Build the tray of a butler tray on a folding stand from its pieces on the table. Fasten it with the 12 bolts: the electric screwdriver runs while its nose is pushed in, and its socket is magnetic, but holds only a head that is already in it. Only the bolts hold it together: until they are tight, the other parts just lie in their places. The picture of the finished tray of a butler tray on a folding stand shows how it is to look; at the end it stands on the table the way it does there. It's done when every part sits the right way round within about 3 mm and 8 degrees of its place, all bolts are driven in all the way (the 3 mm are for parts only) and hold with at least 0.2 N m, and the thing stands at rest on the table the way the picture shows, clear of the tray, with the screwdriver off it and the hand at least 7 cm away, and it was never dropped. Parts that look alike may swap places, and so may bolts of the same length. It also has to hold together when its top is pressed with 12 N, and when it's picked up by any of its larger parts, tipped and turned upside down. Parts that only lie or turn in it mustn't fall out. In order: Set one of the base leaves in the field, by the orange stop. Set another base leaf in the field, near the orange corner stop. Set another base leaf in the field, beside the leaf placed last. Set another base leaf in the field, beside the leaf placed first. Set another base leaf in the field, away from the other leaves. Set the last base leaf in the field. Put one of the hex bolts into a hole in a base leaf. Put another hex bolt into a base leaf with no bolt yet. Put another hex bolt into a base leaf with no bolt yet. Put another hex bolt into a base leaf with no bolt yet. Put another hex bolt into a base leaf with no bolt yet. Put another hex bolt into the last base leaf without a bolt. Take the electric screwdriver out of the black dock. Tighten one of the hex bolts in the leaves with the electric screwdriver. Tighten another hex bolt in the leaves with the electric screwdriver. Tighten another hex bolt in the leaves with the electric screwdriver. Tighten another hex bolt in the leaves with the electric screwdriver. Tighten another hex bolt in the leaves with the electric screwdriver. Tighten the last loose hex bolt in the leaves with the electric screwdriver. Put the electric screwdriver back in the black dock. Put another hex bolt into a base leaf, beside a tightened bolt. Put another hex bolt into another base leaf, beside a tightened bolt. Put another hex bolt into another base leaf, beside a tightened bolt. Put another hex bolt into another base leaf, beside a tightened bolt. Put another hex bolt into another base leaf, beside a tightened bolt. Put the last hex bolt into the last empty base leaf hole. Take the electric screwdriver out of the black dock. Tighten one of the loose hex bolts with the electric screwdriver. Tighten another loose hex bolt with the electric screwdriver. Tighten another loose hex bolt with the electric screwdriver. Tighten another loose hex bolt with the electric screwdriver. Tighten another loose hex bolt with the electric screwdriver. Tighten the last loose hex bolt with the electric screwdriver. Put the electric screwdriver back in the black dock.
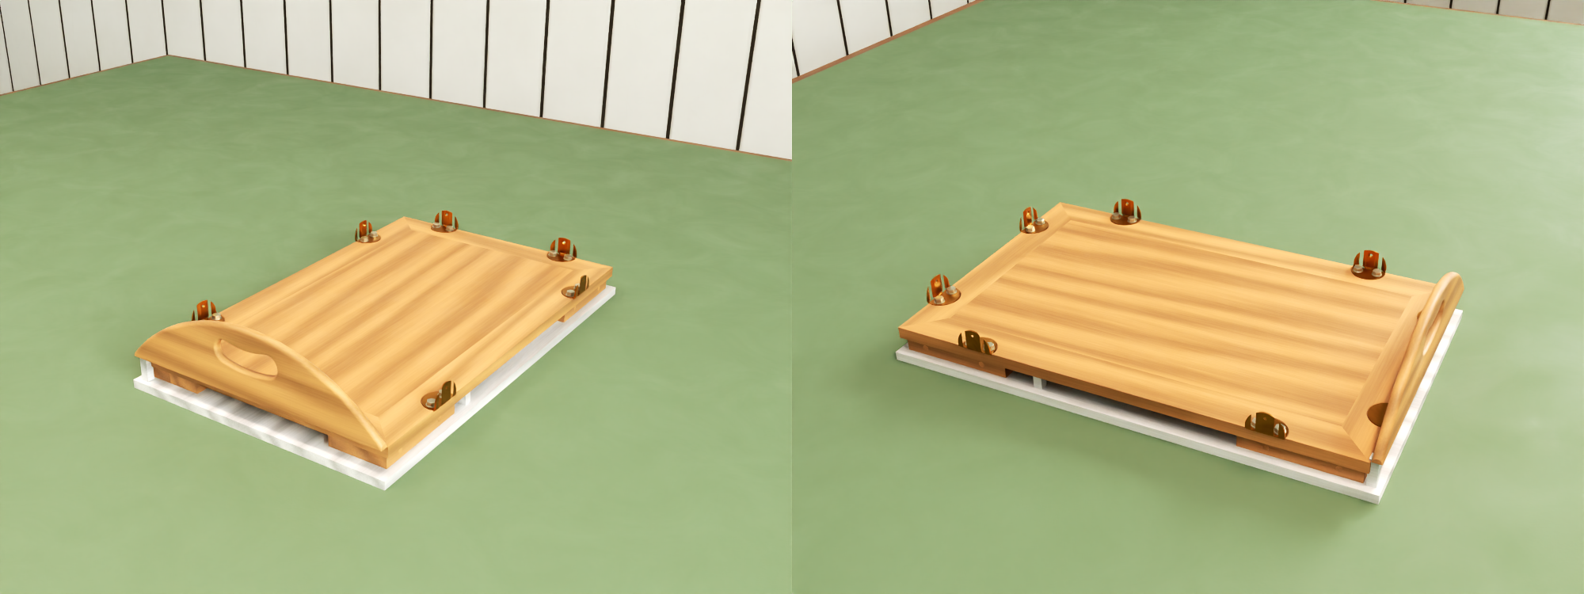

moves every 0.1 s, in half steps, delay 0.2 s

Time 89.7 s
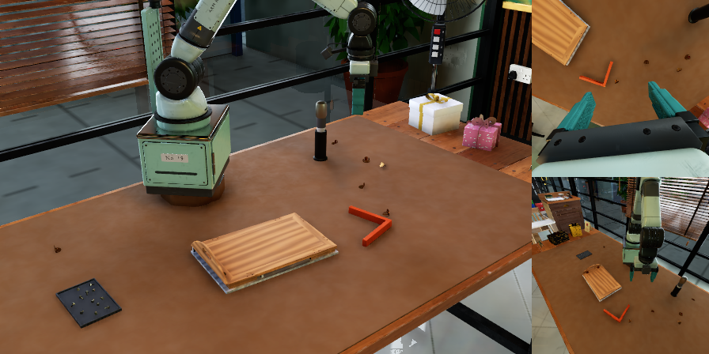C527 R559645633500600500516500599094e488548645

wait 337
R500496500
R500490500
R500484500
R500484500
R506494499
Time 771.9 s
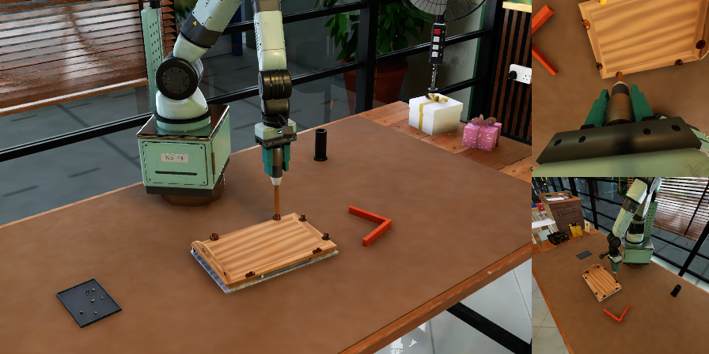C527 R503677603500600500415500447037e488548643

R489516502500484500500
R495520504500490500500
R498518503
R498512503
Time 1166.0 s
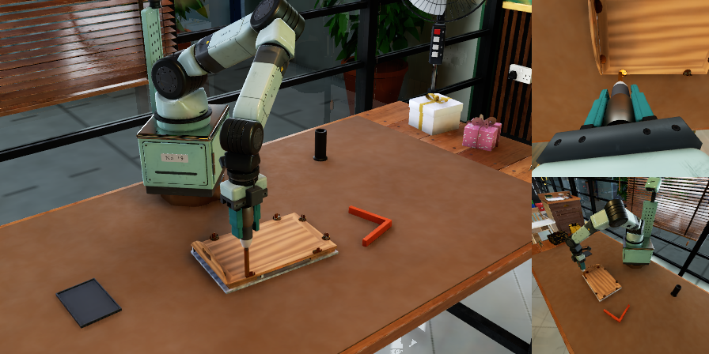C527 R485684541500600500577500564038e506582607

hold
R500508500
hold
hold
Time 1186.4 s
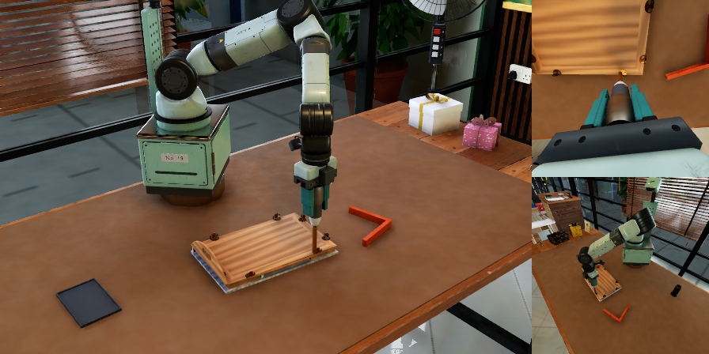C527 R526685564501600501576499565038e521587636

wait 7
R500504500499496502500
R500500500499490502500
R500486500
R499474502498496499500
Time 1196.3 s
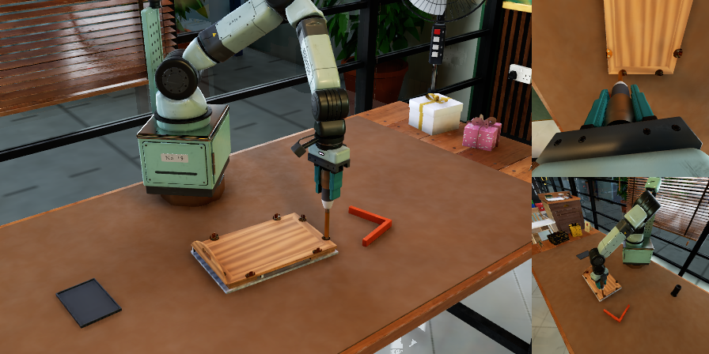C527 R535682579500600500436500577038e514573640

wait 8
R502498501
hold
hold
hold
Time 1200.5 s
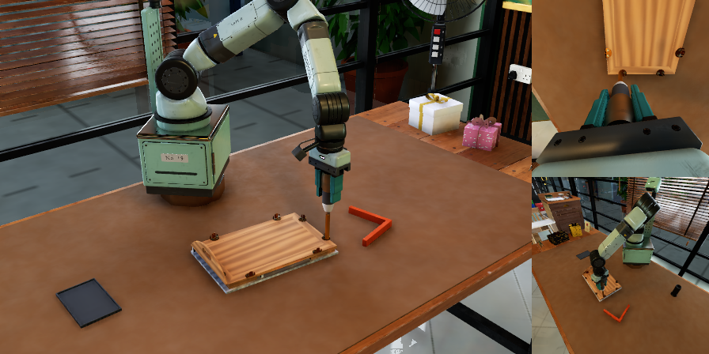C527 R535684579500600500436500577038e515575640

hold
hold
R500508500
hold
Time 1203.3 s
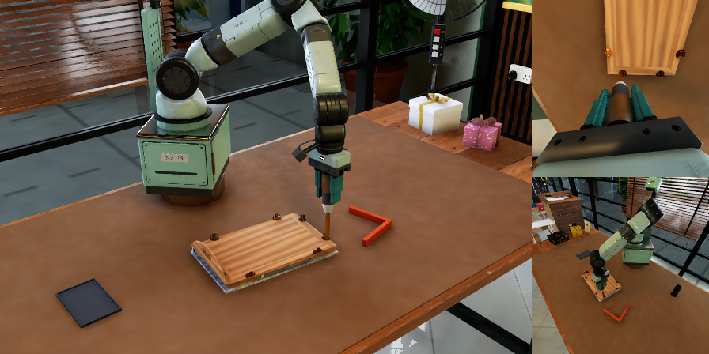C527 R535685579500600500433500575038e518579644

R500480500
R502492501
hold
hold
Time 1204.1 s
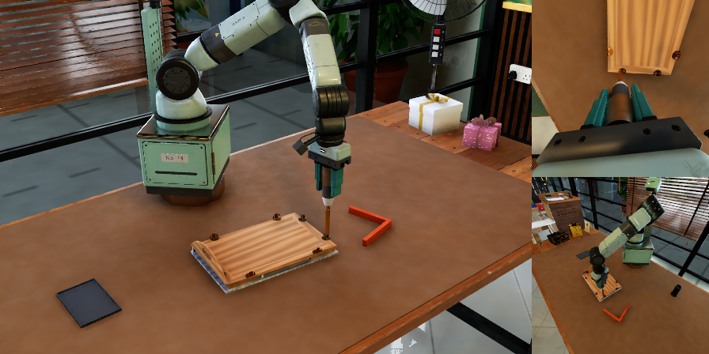C527 R535680580500600501432500573038e516576645

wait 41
R498496499
R498492499
R496488499
R493484500
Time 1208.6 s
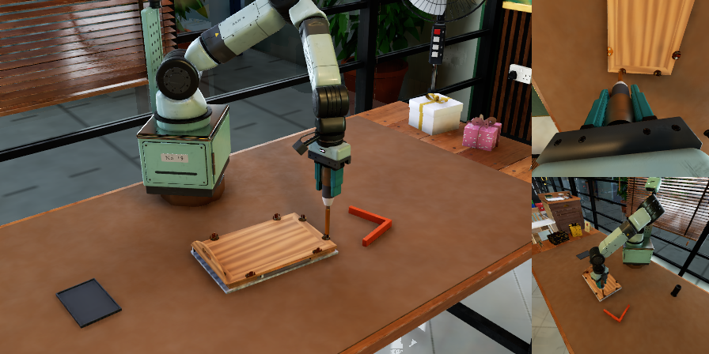C527 R535680579500600501432500573038e516576645

R485486514
R476492534500502500500
R464498558500504500500
R452500574500506500500
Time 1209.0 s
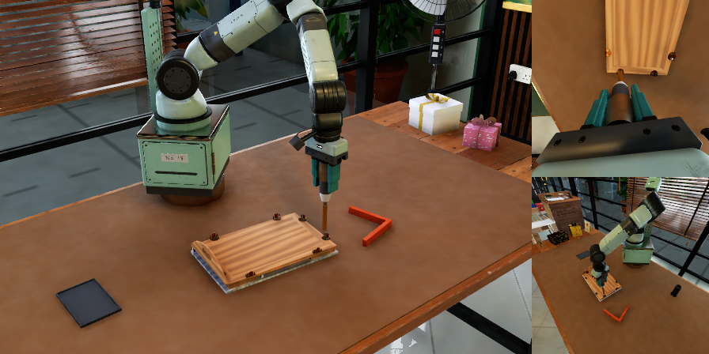C527 R533677581500600501432500573038e515574646

R453502577500506500500
R460504567502506501500
R477510543
R493518520
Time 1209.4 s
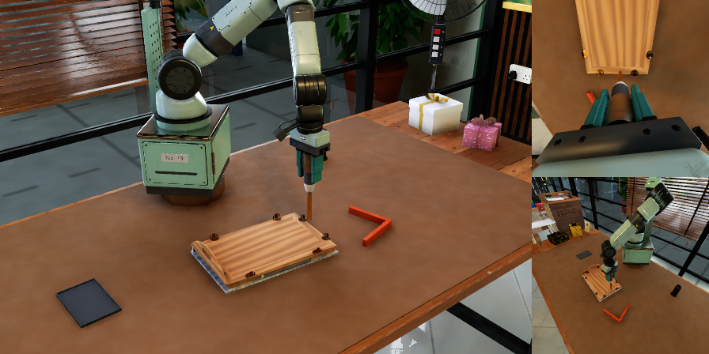C527 R524678596501600500435500576038e510566655

R504520505
R504516501
hold
R502500501
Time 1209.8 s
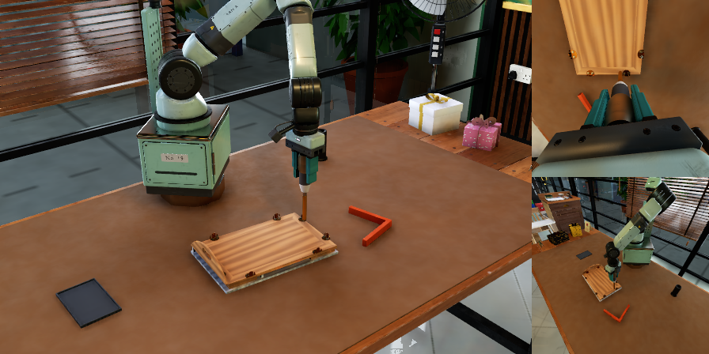C527 R522682600500600501436499577038e509566657

hold
R500498500
hold
hold
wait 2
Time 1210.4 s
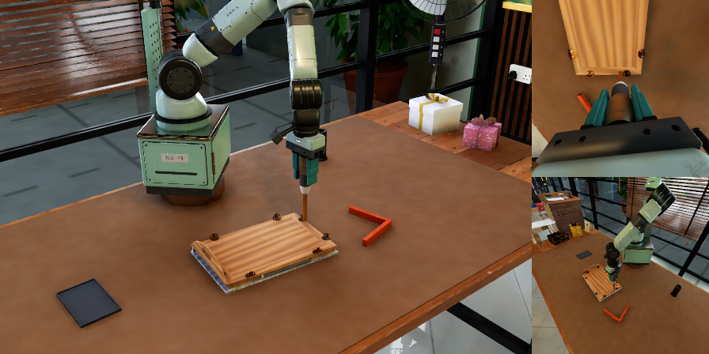C527 R522682600500600501436499577038e510567657

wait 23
R499498502
R499494504
R498494506
R496496509
R495498511
R496498509
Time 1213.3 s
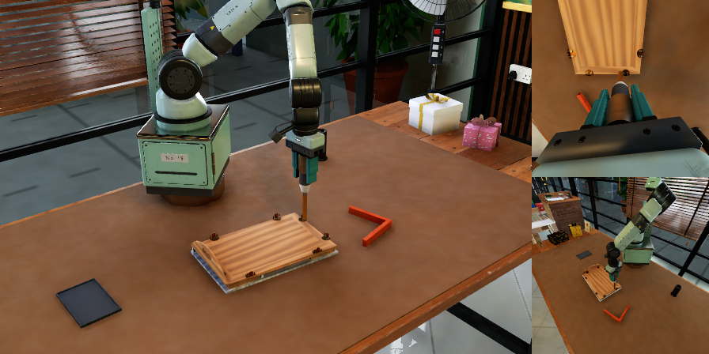C527 R522682601500600501436500577038e509566658

R497498508
hold
R500498503
R502498501
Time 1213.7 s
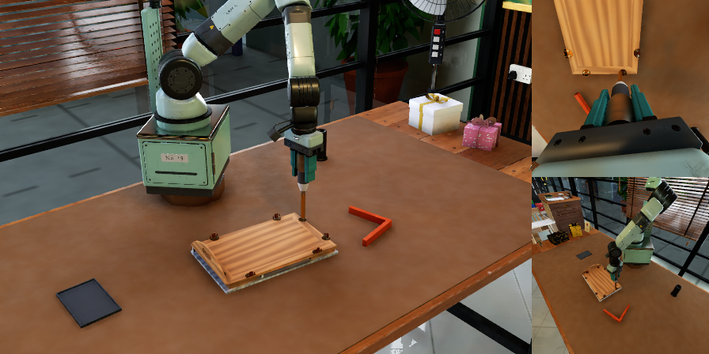C527 R521682603500600501436499577038e509565659

R502498501
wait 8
R502500501
hold
hold
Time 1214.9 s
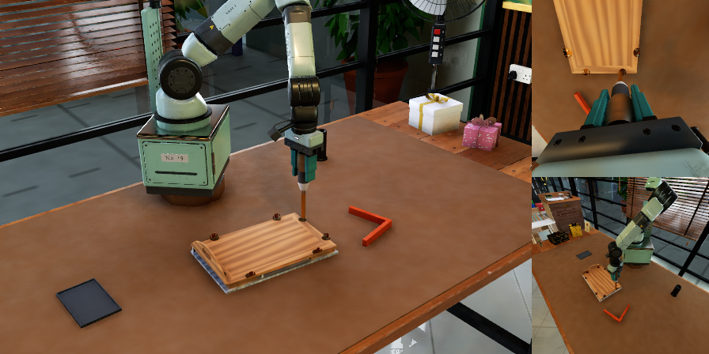C527 R521682603500600501436499577038e508565659

hold
hold
hold
hold
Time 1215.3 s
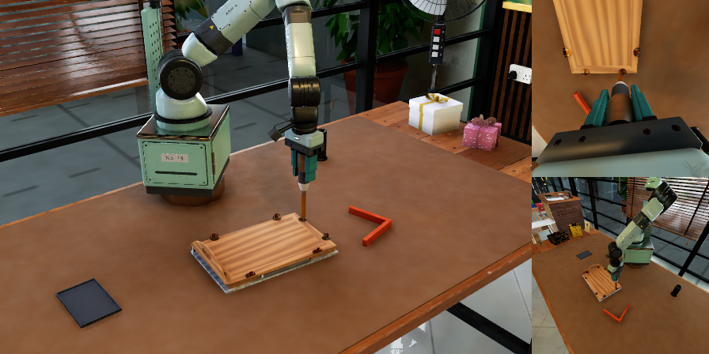C527 R522682603500600501436499577038e509566660

hold
hold
hold
hold
R500500500
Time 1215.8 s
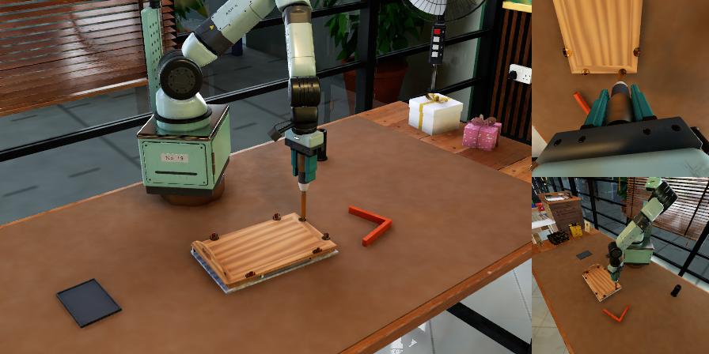C527 R522682603500600501436499577038e509566660

R500504500
R500506500
R500506500
R500506500
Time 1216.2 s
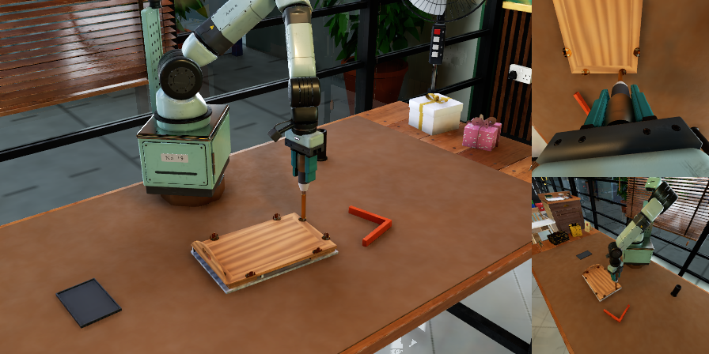C527 R522682603500600501436499577038e509566659

R500508500
hold
hold
hold
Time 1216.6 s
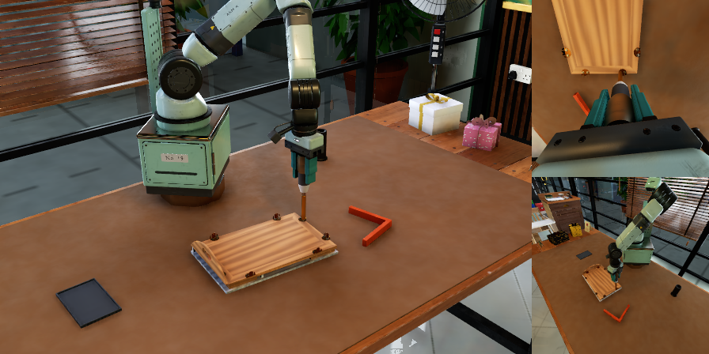C527 R522683603500600501436499577038e509566659

R502504501498500499500
hold
R500506500
hold
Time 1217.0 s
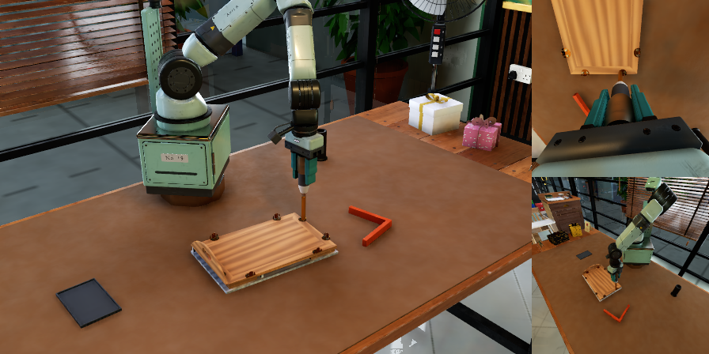C527 R522684603500600501436499577038e510567659

hold
hold
hold
R502506501
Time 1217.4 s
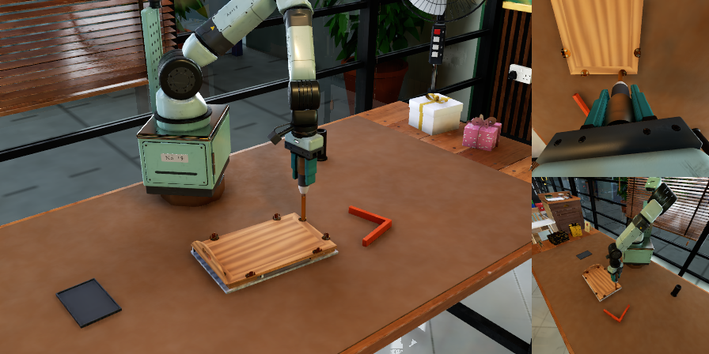C527 R521684603500600501436499577038e510567659

hold
hold
hold
hold
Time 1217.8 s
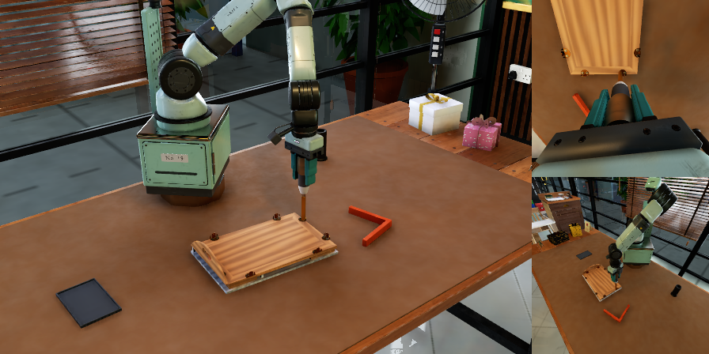C527 R521684603500600501436500577038e510567659

hold
R500506500
hold
hold
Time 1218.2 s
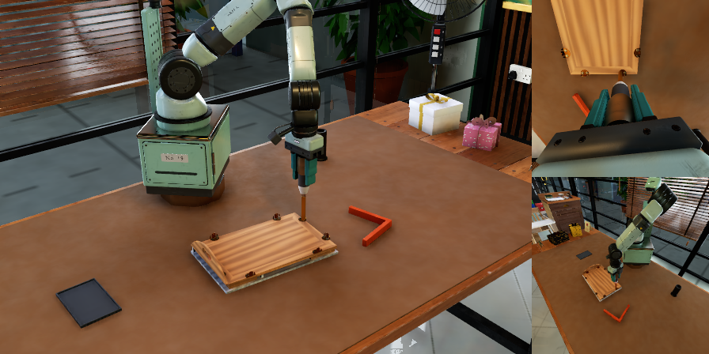C527 R521684603500600501436500577038e510567659

hold
hold
hold
hold
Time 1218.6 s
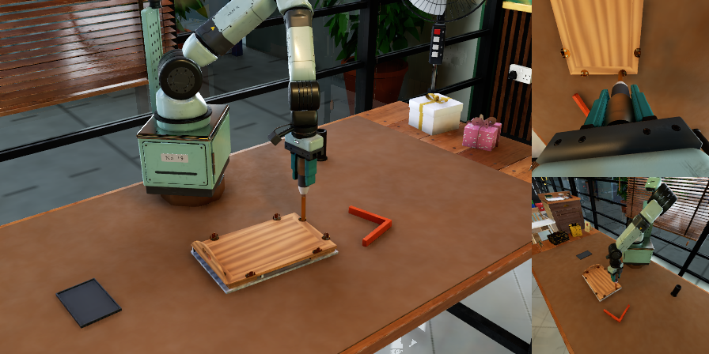C527 R521684603500600501436500577038e510567659

R502506501
hold
hold
hold
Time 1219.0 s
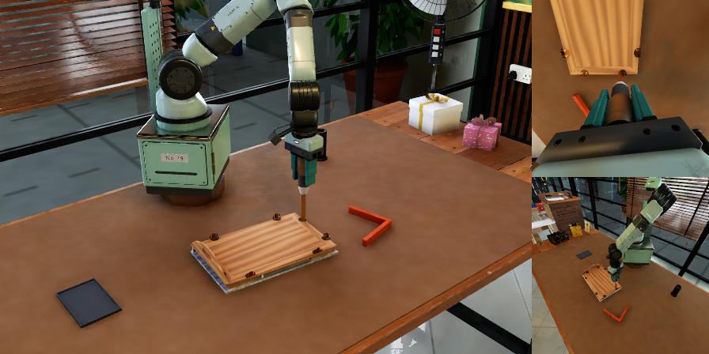C527 R521685603500600501436500577038e510567659

hold
R500506500
hold
hold
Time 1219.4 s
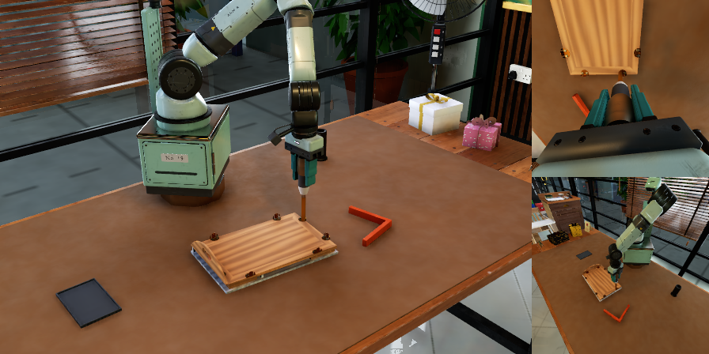C527 R521685603500600501436500577038e510567659

hold
hold
hold
hold
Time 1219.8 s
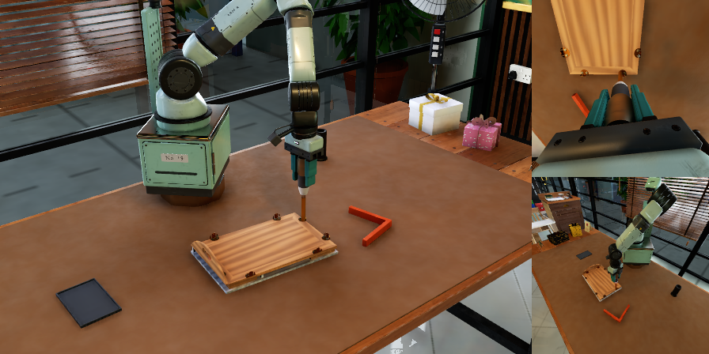C527 R521685603500600501435500576038e510567658

hold
hold
hold
hold
hold
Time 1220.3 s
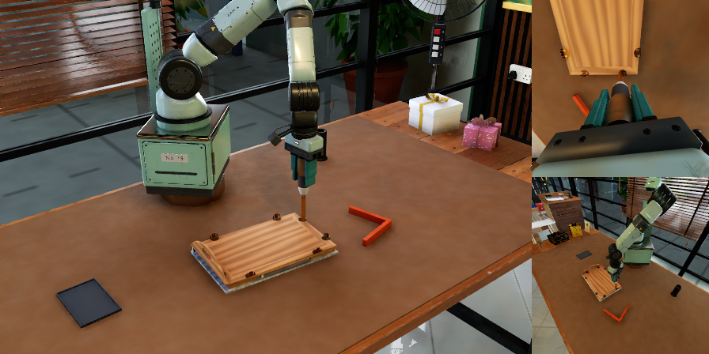C527 R521685603500600501436500577038e510567658

R502502501500496500500
R500498500500490500500
R500486500498490499500
R500472500
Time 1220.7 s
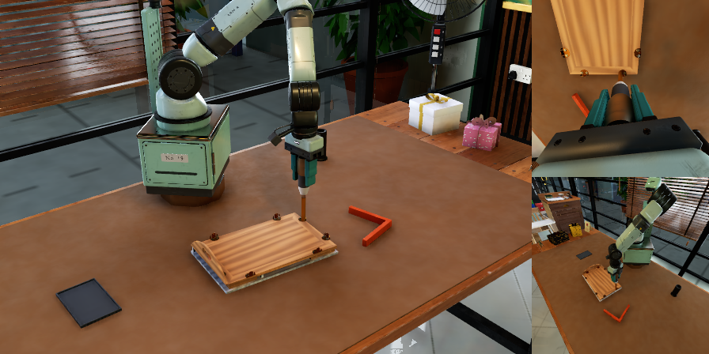C527 R521685603500600501434499575038e510567658

R500472500
R500484500
R500494500
hold
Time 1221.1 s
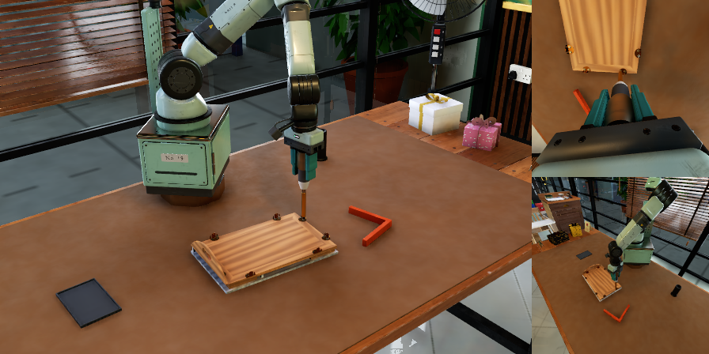C527 R521680603501600500432500573038e507564660

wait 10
R500496500
R498492499
R497486498500498500500
R495484497500494500500
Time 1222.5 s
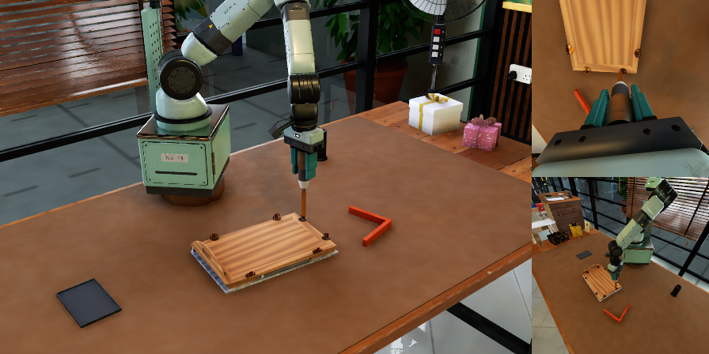C527 R521680603501600500432500573038e507564660

R491486499502486501500
R489490502502478501500
R487494505500472500500
R487498505500466500500
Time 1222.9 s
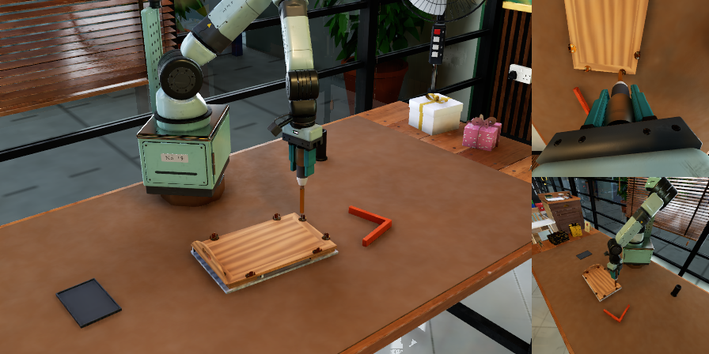C527 R520677603500600501427500568038e505562660

R489498505500462500500
R489498505500462500500
R489498505500462500500
R489498505500460500500
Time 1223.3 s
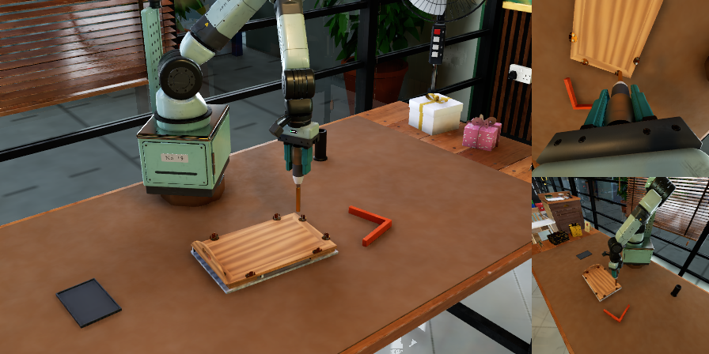C527 R518677604500600501412500548038e503559658

R490498503500460500500
R490498503500462500500
R492498501500462500500
R490498503500462500500
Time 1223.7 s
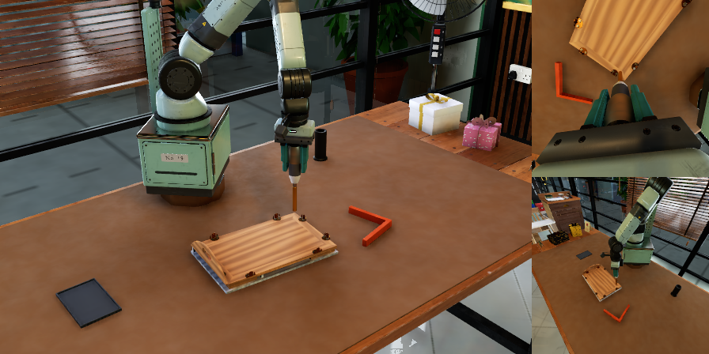C527 R515677605500600501402500521038e500556655

R490498503500462500500
R490498503500462500500
R490498503500460500500
R492498504500460500500
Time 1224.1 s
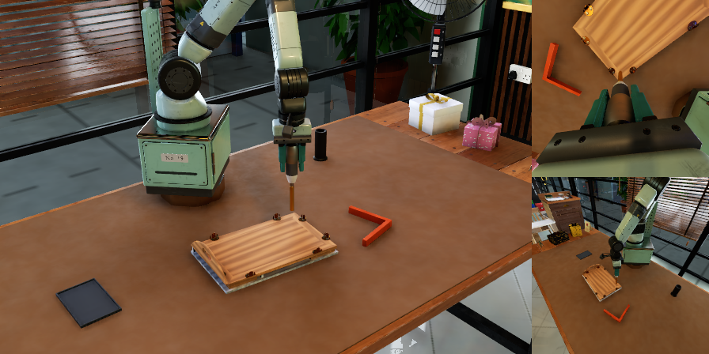C527 R513677605500600501401500490038e496553652

R490498503500462500500e481486482
R489498505500462500500
R489498505500462500500
R487498505500462500500
